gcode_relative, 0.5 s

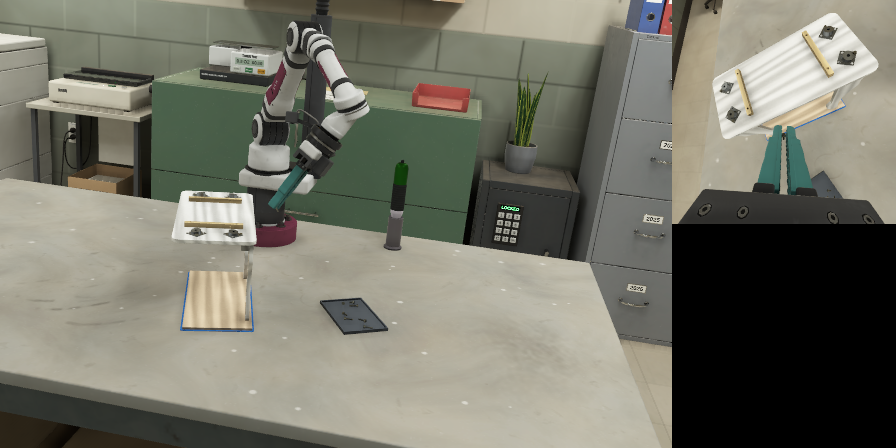R 409 130 229, 19 -52 -84, -94 13 -30, 6. Camera 1778 473 669, -94 -15 -32, -19 98 9

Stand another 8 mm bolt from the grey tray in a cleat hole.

G91 G1 X-18.2 Y-88.6 Z12.7 A-17.8 B7.1 C-5.0 S0.2
